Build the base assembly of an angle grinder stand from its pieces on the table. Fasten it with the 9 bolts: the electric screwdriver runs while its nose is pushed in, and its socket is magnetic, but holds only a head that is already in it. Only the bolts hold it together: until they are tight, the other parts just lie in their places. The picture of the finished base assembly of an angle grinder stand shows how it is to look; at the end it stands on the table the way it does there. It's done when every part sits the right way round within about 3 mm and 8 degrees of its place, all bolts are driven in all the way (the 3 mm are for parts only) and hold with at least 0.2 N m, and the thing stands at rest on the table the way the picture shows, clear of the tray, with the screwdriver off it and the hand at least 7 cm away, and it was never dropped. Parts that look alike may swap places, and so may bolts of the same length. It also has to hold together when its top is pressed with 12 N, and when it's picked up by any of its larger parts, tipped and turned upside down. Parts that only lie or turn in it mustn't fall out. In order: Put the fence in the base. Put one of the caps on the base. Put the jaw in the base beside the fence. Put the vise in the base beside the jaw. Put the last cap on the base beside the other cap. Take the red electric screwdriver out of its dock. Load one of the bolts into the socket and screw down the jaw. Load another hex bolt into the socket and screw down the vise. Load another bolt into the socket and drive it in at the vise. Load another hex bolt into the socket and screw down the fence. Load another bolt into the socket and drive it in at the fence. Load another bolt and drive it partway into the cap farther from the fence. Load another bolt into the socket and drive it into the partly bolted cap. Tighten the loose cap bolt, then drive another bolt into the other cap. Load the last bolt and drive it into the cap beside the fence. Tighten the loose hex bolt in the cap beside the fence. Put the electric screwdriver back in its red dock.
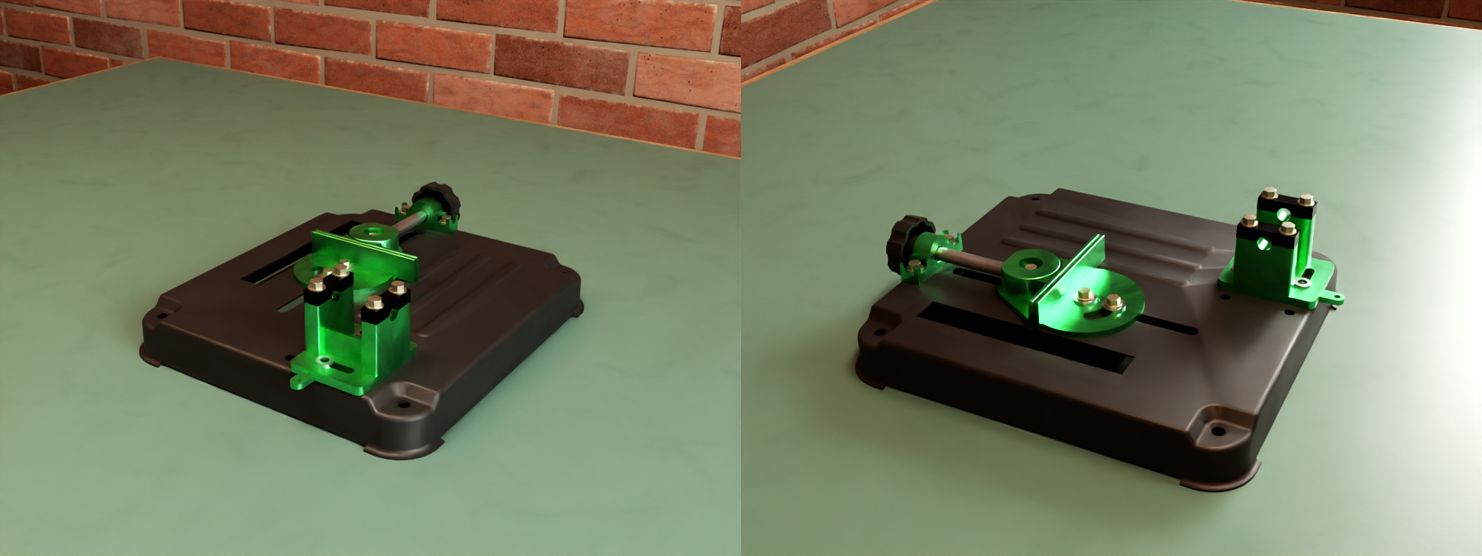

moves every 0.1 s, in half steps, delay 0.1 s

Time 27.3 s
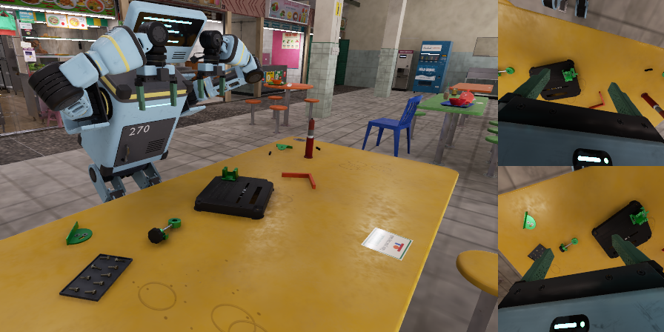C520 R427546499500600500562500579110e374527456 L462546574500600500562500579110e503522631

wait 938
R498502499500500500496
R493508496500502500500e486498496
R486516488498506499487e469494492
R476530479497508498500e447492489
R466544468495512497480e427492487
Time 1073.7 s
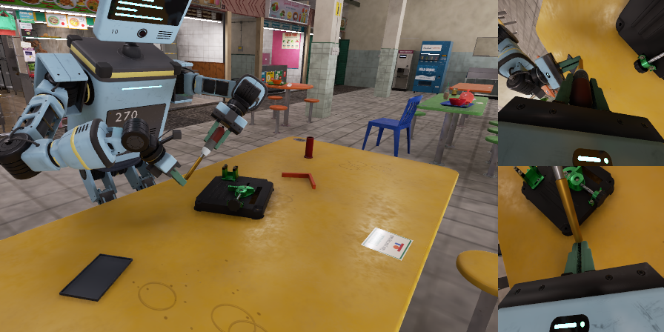C520 R450599469546579540566500425004e350570442 L470572487447571453581559497030e497542590

hold
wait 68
R501500503500500500515
R501500503500500500503
R500500500500500500506
R498502499
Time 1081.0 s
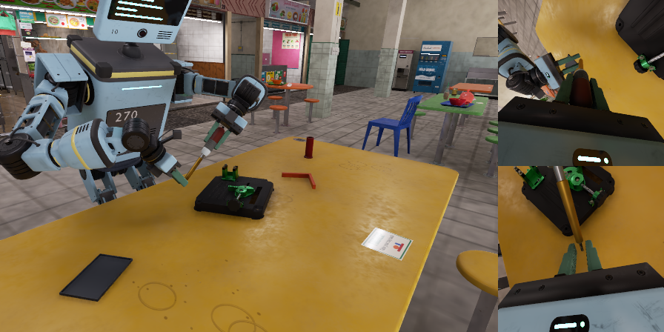C520 R450599470545580540566500425012e350570442 L470573487447571453581559497030e497542589

R498502499
hold
R498500499500500500503
R497496498
R493490496
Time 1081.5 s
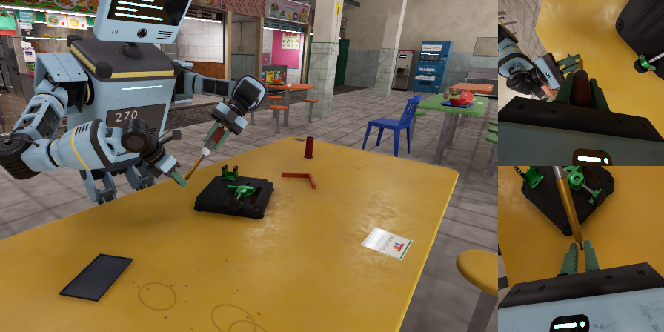C520 R450599469545580540566500425013e350570442 L470573487447571453581559497030e497542589

R489480491
R484468485 L501498503
R476454479 L504496508501498498500
R467442473 L508496517507494497500
R463430466 L511496534513488494500
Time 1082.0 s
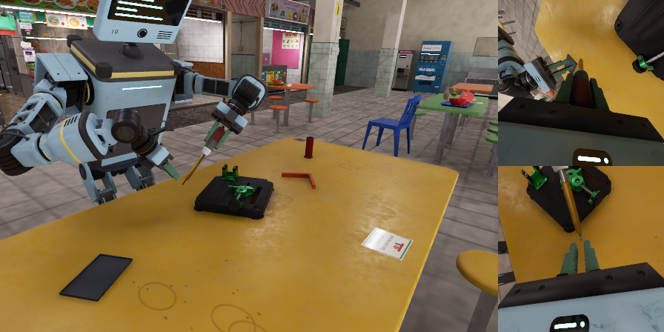C520 R444588464546580540566500425013e345565439 L470572489449573454582558500030e497541591

R461430465 L520494554519480489500e515458543
R465438470 L526490573526474486500
R473454480 L531488588532470485500
R483470486 L531486595534466484500
R491484492 L531486598534464484500e501446556
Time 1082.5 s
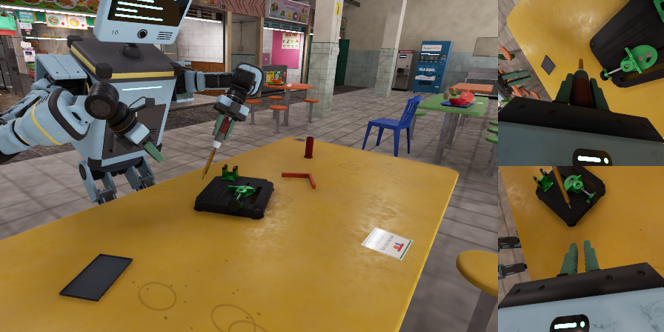C520 R436574457546580540566500425013e339558437 L477570509471589464584542535030e500528606

L534486597534466484500
L534486597535466483500
L532488596535466483500e493460539
Re501502498 L530490589532468485500
L525496579528474487500e495478530
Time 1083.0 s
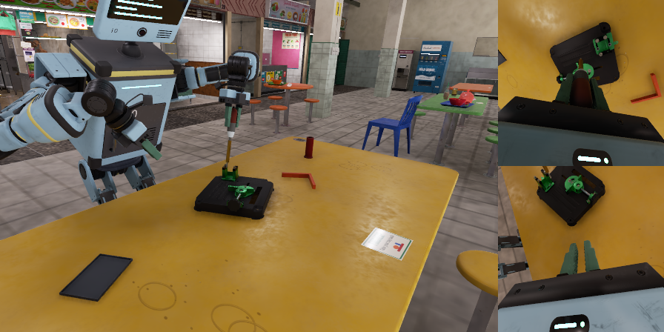C520 R436572456546579540566500425013e339557437 L485566533492599486572516567030e500518616

L517510564523480491500
L512504539514486493500
L506518523511492498500
L504510508
L502508501
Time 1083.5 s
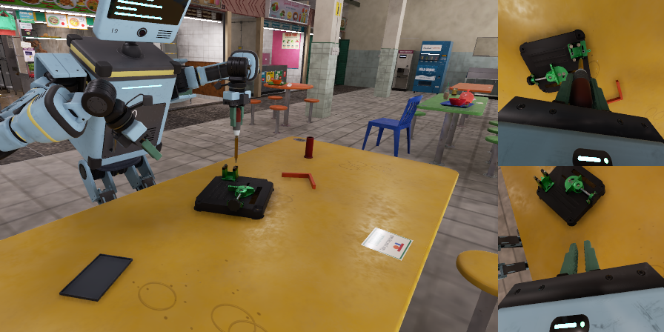C520 R436573457545580540566500425013e339557437 L489570545499600501562500578030e499516622

L500504500
L498502499
hold
L500502500
hold
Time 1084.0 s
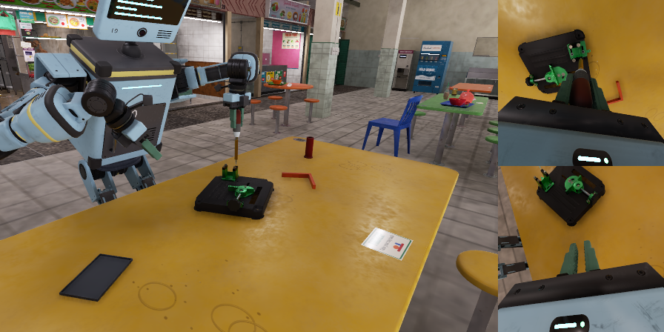C520 R436573457545580540566500425013e339557437 L489571545499600501562500578030e499517622

hold
hold
hold
hold
hold
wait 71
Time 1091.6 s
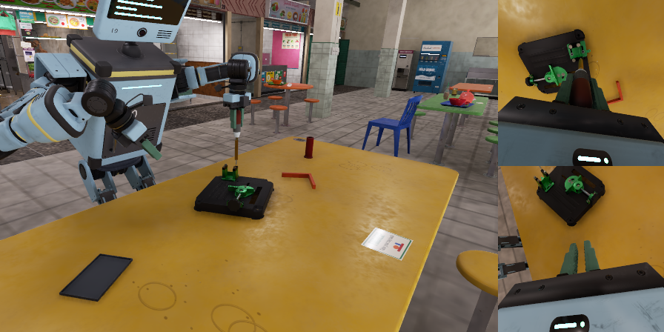C520 R436573457545580540566500425013e339557437 L489571545499600501562500578030e499517622

hold
hold
hold
hold
hold
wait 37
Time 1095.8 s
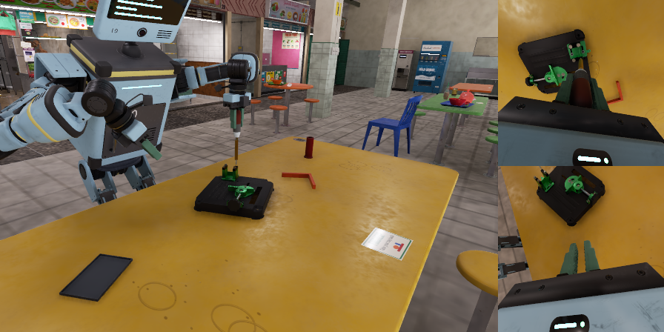C520 R436573457545580540566500425013e339557437 L489571545499600501562500578030e499517622

hold
hold
hold
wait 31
L500500500
L500502500
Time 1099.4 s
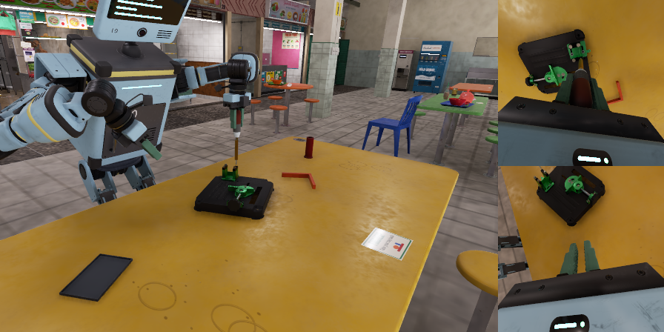C520 R436573457545580540566500425013e339557437 L489571545499600501562500578030e499517622

L500506500
L500506500
L500504500
L500502500
L500502500
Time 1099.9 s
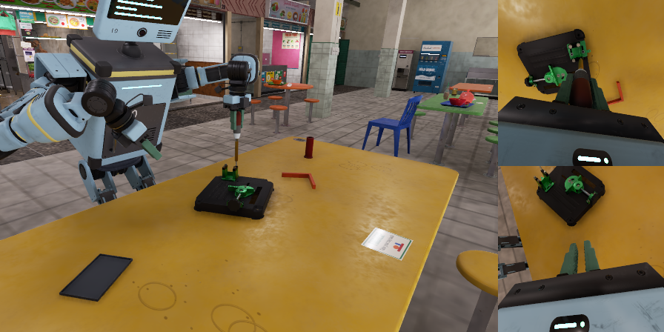C520 R436573457545580540566500425013e339557437 L489573545499600501562500578030e499518622

L500502500
L500502500
L500502500
L500502500
L500502500
